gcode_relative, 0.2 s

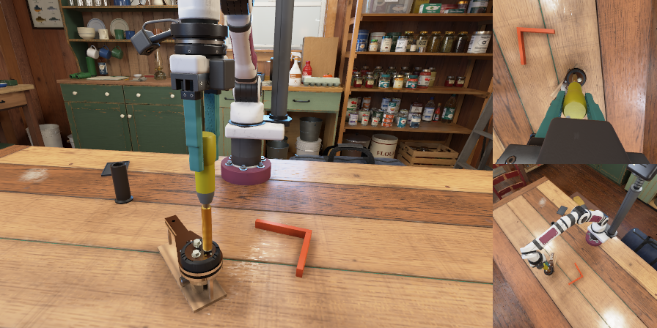R 496 -3 252, 1 -1 -100, 96 -26 1, 34. Camera 861 99 395, -92 -10 -38, -12 99 1

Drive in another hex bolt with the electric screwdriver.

G91 G1 X0.0 Y0.0 Z-0.5 A0.0 B0.0 C0.0 S24.4
